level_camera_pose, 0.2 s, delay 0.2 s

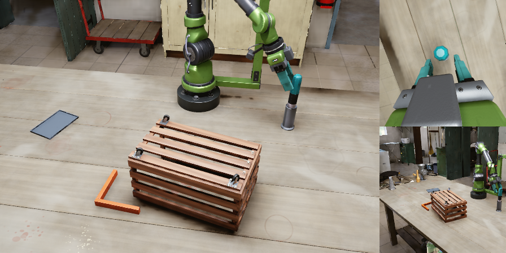R 324 626 1052, 46 87 -17, -30 -3 -95, 54. Camera 805, -1 61 79, 100 1 0
R581657513546587483470497405054

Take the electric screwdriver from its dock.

R582658513546587482469497405054
